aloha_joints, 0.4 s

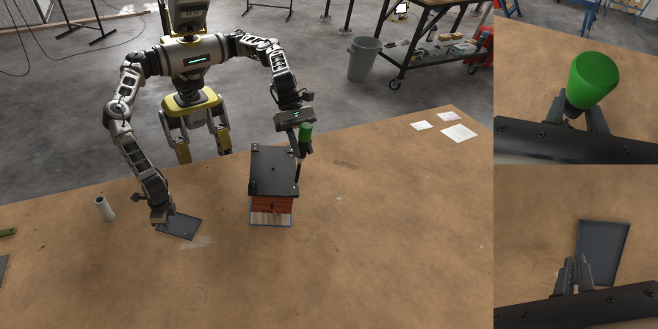R joints 85 33 -112 45 -75 69 128, 580 -342 61, 0 0 -100, -88 48 0, 8. L joints 106 1 -107 30 -87 47 24, 762 64 386, 78 -14 -61, -17 -98 0, 29. Torso joints 404. Base. Camera 1238 -380 960, -62 34 -71, 48 88 0
[1.854, 0.017, -1.860, 0.519, -1.521, 0.817, 0.424, 0.26, 1.476, 0.580, -1.954, 0.780, -1.302, 1.210, 2.242, 0.07, 0.404, 0.000, 0.000, 0.000]

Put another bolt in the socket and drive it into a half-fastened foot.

[1.854, 0.028, -1.868, 0.543, -1.531, 0.808, 0.444, 0.00, 1.477, 0.581, -1.954, 0.782, -1.303, 1.210, 2.243, 0.08, 0.404, 0.000, 0.000, 0.000]
